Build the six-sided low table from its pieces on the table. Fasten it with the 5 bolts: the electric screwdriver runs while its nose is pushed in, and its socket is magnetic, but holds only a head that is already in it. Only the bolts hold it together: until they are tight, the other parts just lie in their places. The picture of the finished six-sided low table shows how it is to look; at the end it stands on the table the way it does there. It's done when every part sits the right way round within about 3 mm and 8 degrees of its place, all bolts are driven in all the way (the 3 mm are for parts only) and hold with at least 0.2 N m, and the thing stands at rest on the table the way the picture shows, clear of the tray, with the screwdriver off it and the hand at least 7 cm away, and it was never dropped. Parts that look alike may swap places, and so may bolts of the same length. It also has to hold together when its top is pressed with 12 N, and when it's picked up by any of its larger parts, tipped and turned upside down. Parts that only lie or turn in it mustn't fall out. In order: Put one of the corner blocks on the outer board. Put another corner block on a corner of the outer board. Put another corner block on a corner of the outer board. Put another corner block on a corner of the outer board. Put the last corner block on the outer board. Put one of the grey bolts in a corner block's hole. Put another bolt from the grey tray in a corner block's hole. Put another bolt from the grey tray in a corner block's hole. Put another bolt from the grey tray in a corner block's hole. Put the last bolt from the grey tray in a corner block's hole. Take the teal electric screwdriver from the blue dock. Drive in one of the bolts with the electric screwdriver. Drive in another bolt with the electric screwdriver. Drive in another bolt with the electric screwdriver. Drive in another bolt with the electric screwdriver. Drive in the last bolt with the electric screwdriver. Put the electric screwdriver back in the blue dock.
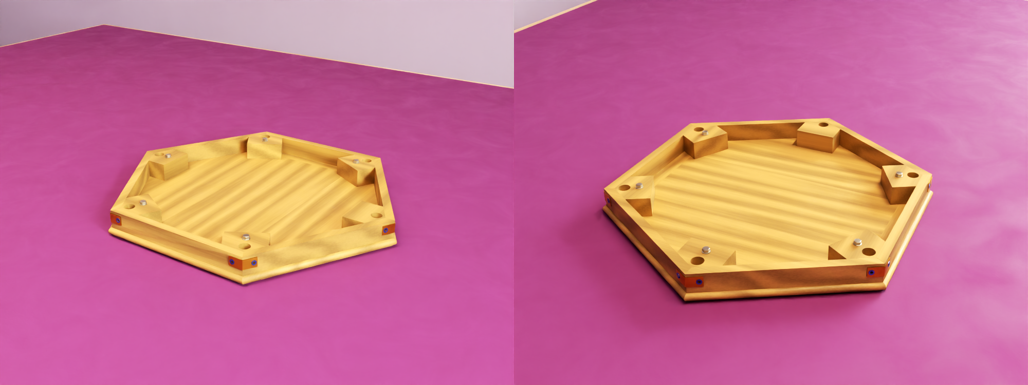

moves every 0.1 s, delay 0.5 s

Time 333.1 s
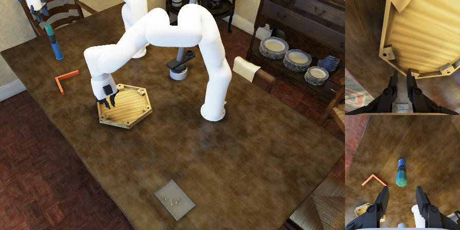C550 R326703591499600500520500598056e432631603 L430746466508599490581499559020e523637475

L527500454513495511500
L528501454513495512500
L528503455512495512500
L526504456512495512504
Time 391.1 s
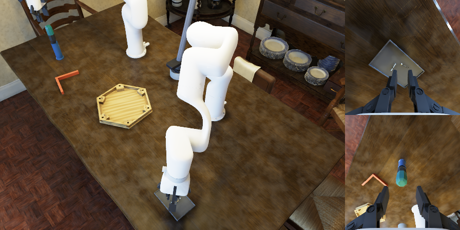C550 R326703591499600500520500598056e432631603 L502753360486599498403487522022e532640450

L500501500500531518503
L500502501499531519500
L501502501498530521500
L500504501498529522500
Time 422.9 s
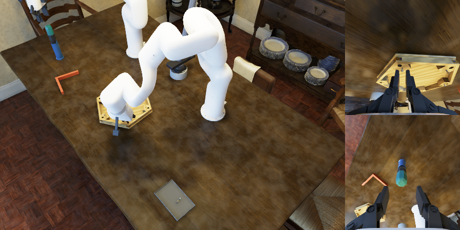C550 R326703591499600500520500598056e432631603 L447754455504594535401498517013e526636469

L534492458483506515500
L532493458486506515500
L531495458489505514500
L529497458490505513504
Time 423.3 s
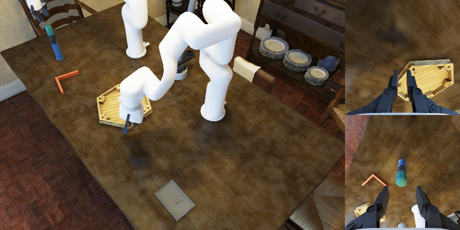C550 R326703591499600500520500598056e432631603 L460747440486598511404484524017e546630477

L528500459492505511500
L526502460493504509500
L523503460494504507500
L522505457494503505505
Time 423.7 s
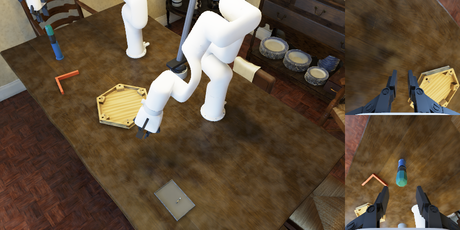C550 R326703591499600500520500598056e432631603 L474744422465593493412470537022e559630481

L522507454494503502500
L521509454493502499500
L521510451492502496500
L520513451491502493500
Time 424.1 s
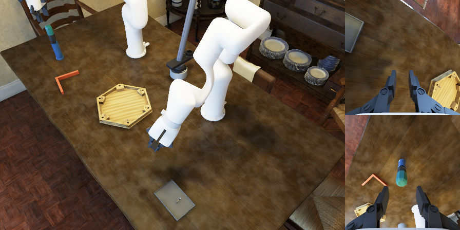C550 R326703591499600500520500598056e432631603 L483744408453587487419463545026e563631477

L520513451490501490500
L520515451489501487500
L517514455490501486500
L515515460491501487500
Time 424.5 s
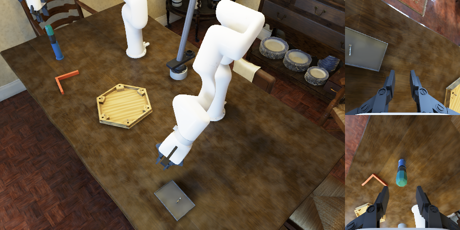C550 R326703591499600500520500598056e432631603 L494748386452585480421467552031e549631470

L510515473493500491500e468520487
L505516487496500495500
L501510497
hold
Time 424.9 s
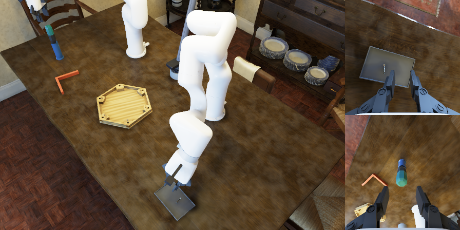C550 R326703591499600500520500598056e432631603 L502754365466589468419489557031e525638464

hold
hold
hold
hold
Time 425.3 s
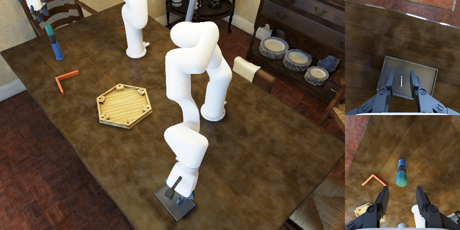C550 R326703591499600500520500598056e432631603 L505759358473589463419500558031e516644459

L500500500
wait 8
L500501500500500500480
L499503500500501500500
L499505500
L499505500500501500500
L499505500
L500505500500501500500
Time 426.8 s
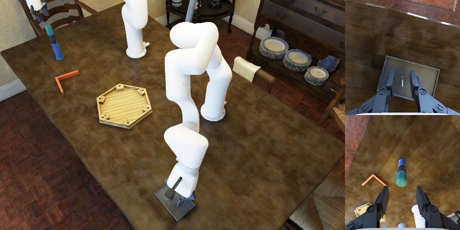C550 R326703591499600500520500598056e432631603 L505759358473589463418500558031e516644459

L500506500500501500500
L501506500
L499505501500501500500
L500505500
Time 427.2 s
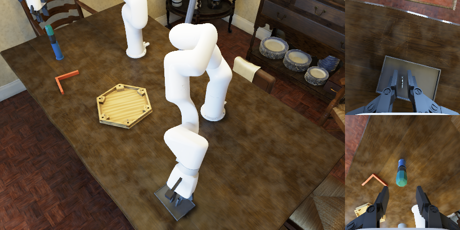C550 R326703591499600500520500598056e432631603 L505761358473589463419500559011e515645458

L500505500
L500505500
L501504500
L500504500
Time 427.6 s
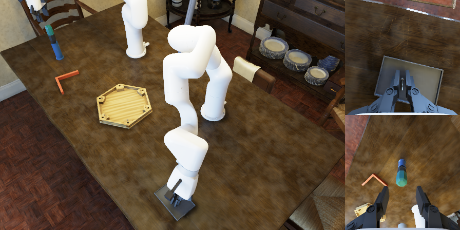C550 R326703591499600500520500598056e432631603 L505763358473589464420500560011e514646457

L501503500
L500500500
hold
hold
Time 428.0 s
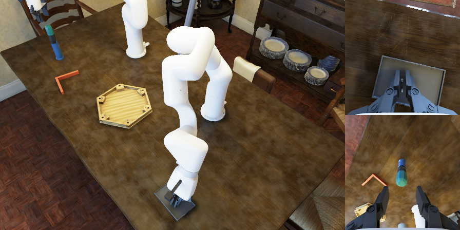C550 R326703591499600500520500598056e432631603 L505766358472589464420500560011e513647456

hold
hold
hold
hold
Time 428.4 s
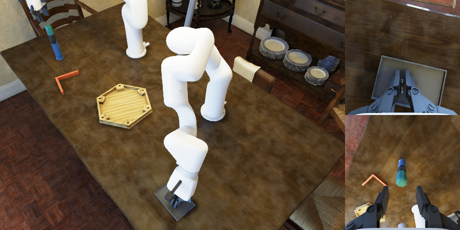C550 R326703591499600500520500598056e432631603 L505766358472589464420500560011e513647456

hold
hold
hold
hold
hold
L500500500500500500494
L500500500500500500494
L500500500500500500489
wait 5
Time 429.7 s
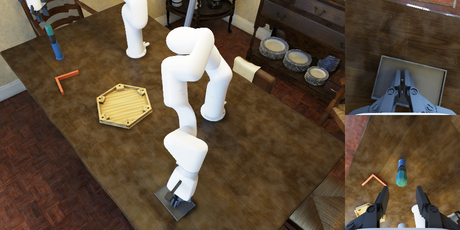C550 R326703591499600500520500598056e432631603 L505766358472589464420500560007e513647456

hold
hold
hold
hold
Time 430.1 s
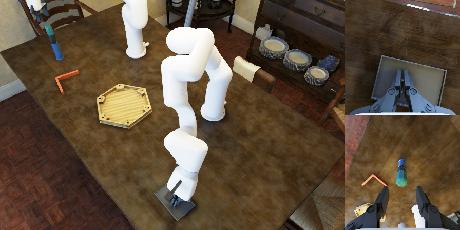C550 R326703591499600500520500598056e432631603 L505766358472589464420500560006e513647456

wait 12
L500498500500501500500
L500493500500503500500
L500491501500509500500
L499495501500520500500
L500499502500528500500
L499499502500532501500
L499499503501532501500
L500500502501533500500
L500500502501533500500
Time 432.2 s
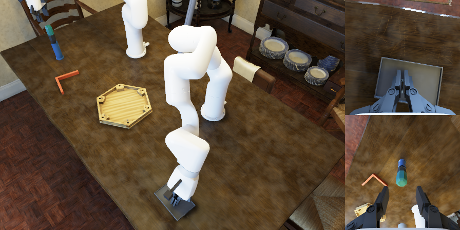C550 R326703591499600500520500598056e432631603 L505764358468589468430500571006e515646456

L500500503501532501500e500509484
L501501503500527501500
L501503501500520500500
L500504500500511500500
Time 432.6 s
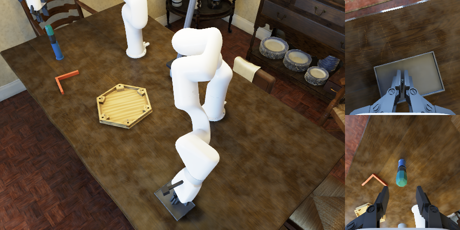C550 R326703591499600500520500598056e432631603 L505764359457589486469500595006e519646450

L499506500501505500500
L501505500500501500515
L500502500500500500507
hold
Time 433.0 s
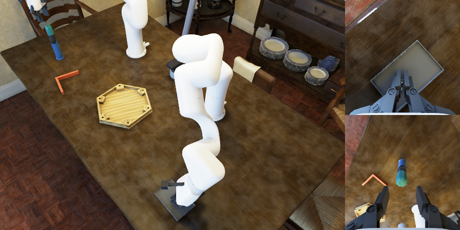C550 R326703591499600500520500598056e432631603 L505764360455589504508500600006e519650444

L500500500
hold
hold
hold
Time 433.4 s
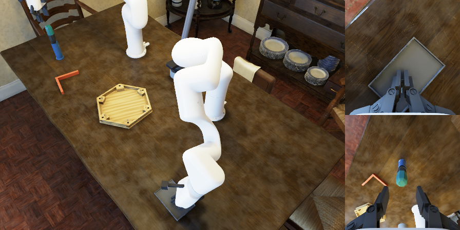C550 R326703591499600500520500598056e432631603 L505766360455589506513499599007e519651443

hold
hold
hold
hold
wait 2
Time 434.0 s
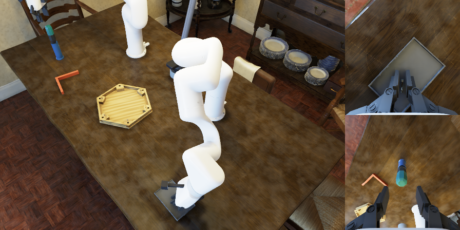C550 R326703591499600500520500598056e432631603 L505766360455589506512499599013e519651443

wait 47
L500498500
L500491500
L501481500500498500505
L504470503503489502500
L508464508506478503504
L511461508507470503500e522474531
L509463510508466503500
L508466508507464502500
L507472505506465500503
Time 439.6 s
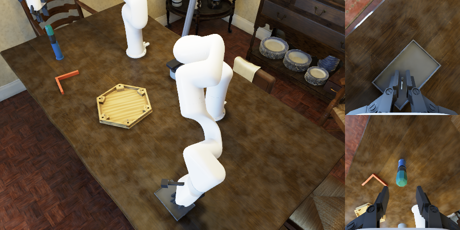C550 R326703591499600500520500598056e432631603 L505759361454588505506498600015e522647446

L503477503505469499500
L503484502504473498504
L500488501502477497500
L499490500501479497500
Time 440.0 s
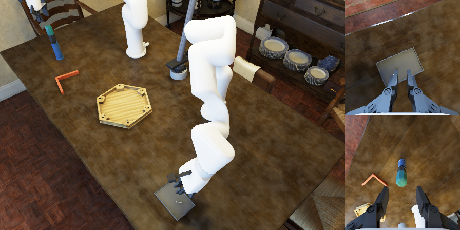C550 R326703591499600500520501598056e432631603 L510743364451587490460488591017e534636461

L498491499501479497500
L499492498501479497500
L498493499500480497500
L499494498500479496503
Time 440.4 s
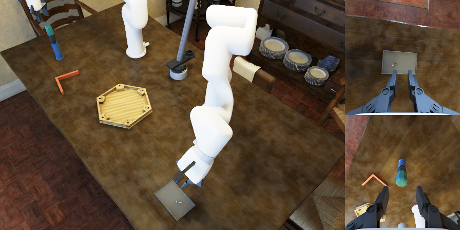C550 R326703591499600500520500598056e432631603 L511735365460589477427484566022e552631468

L498497498501479495500
L498497497500479495504
L500499497499478494500
L498500497499477493500
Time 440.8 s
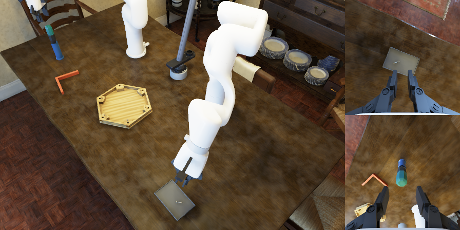C550 R326703591499600500520500598056e432631603 L510732365471590468411487544022e557631470

L496501496499475492500
L497504496498473490504
L497507495496470488500
L495510496494468486500
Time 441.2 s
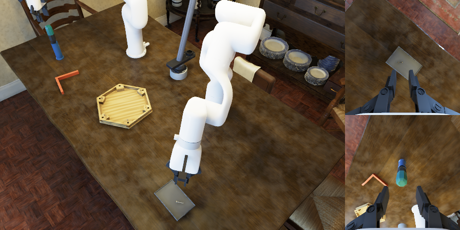C550 R326703591499600500520500598056e432631603 L510731364490592461401495511026e554630471

L495513496492467485500
L495516497490468484500
L496520497488468483500e435531484
L496524498486468482505
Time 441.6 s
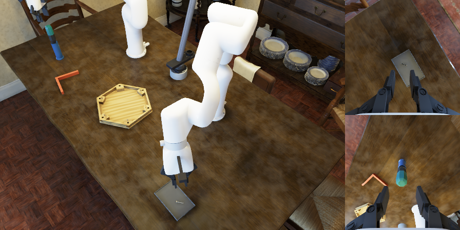C550 R326703591499600500520500598056e432631603 L509732362518590459404508473030e545632467

L497527499484469483500
L499529499483470484500
L498531500482471485500
L497530501483475488496
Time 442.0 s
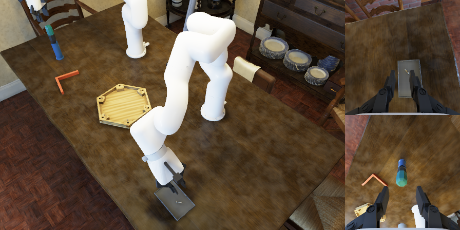C550 R326703591499600500520500598056e432631603 L507739360555576465430519431030e523640460

L499526500488483492500
L500521501494491496500
L500511500498497499507
hold
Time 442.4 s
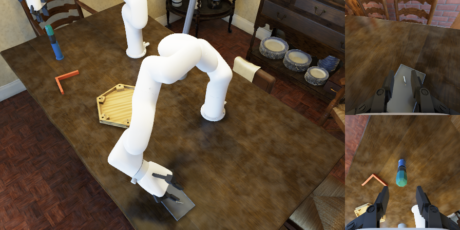C550 R326703591499600500520500598056e432631603 L506751360582553481471510405035e499662452

hold
hold
L500500500
hold
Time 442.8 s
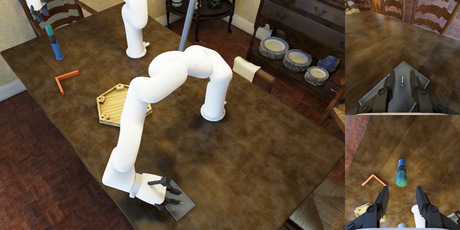C550 R326703591499600500520500598056e432631603 L506759360589545489488500401032e493676447

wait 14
L500500500500500500479
L499502500500501500500
L499504500500502500500
L500506501500503500500
L500506501500503500500
L499505501500503500500
L499505501500503500500
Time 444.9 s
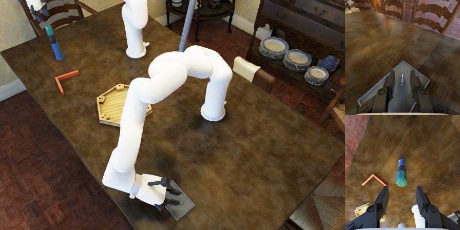C550 R326703591499600500520500598056e432631603 L506759360588545489488500401032e493676447

L500505501500502500500
L500505500
L500505500500501500500
L501506500
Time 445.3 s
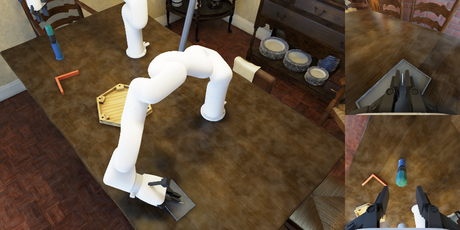C550 R326703591499600500520500598056e432631603 L506761360588545486484500401011e493676449

L500505499
L500504500
L500504500
L500503500
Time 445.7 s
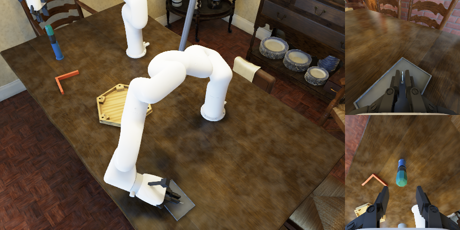C550 R326703591499600500520500598056e432631603 L506763360588545483481500402011e493676449

L500504500
L500500500
hold
hold
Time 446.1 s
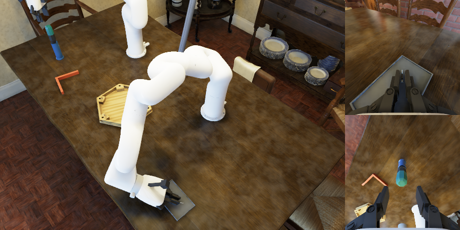C550 R326703591499600500520500598056e432631603 L506766360588545483481500402011e492677449

hold
hold
hold
hold
hold
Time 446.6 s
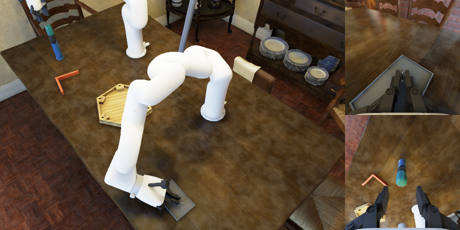C550 R326703591499600500520500598056e432631603 L506766360588545483481500402011e492677449

hold
hold
hold
hold
L500500500500500500489
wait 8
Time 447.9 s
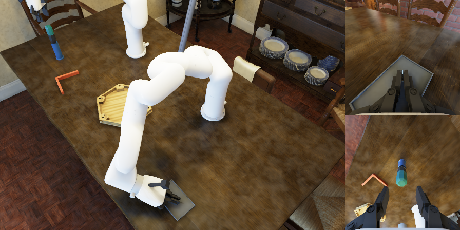C550 R326703591499600500520500598056e432631603 L506766360588545483481500402007e492677449

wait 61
L500499500
L500491500
L499481502501500501500
L495474513504501505500
L492474527509502509500
L487478540513505513500
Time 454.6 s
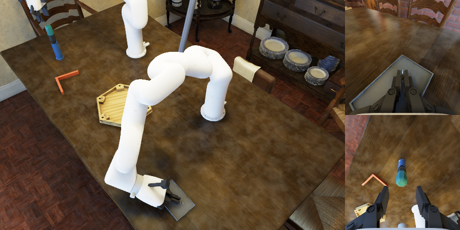C550 R326703591499600500520500598056e432631603 L506766360588545483481500402006e492677449

L486482548515505516500
L485486553517506517500
L483487553517506518500
L484488554516506518500
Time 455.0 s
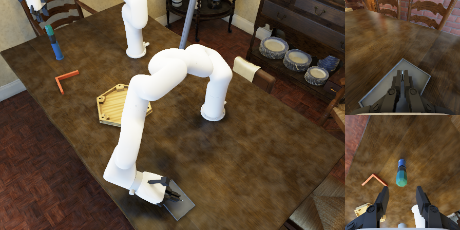C550 R326703591499600500520500598056e432631603 L505758364585550484480503402006e496666453

L483489554515507518500
L483490555515508518500
L483491555515508518500
L484492554514507519500
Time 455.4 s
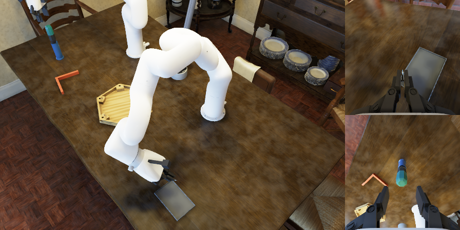C550 R326703591499600500520500598056e432631603 L498751384570570490469518407006e511646462

L484495555513508519500
L484496555512509519500
L484498554512509518500
L484500555511508518500
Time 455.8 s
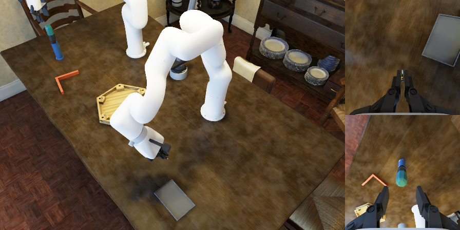C550 R326703591499600500520500598056e432631603 L492747404552585499455527415006e525637468

L483502555510508518500
L483503553509508517500
L483504554508509517500
L484505554507509517500
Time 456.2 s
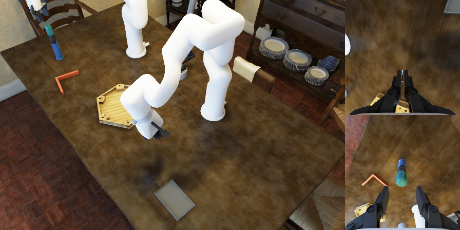C550 R326703591499600500520500598056e432631603 L484744430525596512435526428006e547630474

L484506554506508517500
L485510549506507515500
L487514542505506512500
L492518526503503508500
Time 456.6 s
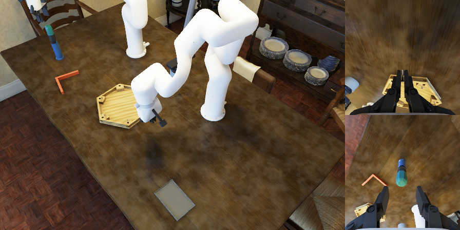C550 R326703591499600500520500598056e432631603 L477745452504597523422517440006e558630477

L497519511501501504500
L500513501
hold
hold
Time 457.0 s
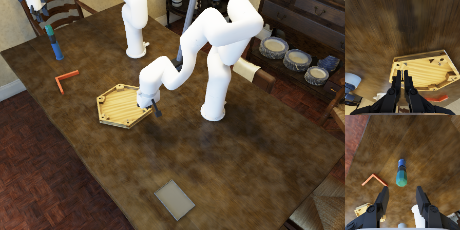C550 R326703591499600500520500598056e432631603 L471748474486594532413504451006e561630477

L499500500
hold
hold
hold
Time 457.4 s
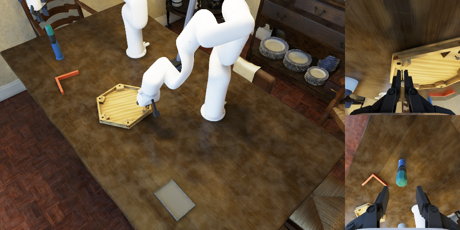C550 R326703591499600500520500598056e432631603 L469754478482592534412500453006e556630476

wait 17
L500502500
L500504500
L500504501
L500504501
L500504500
L500505500
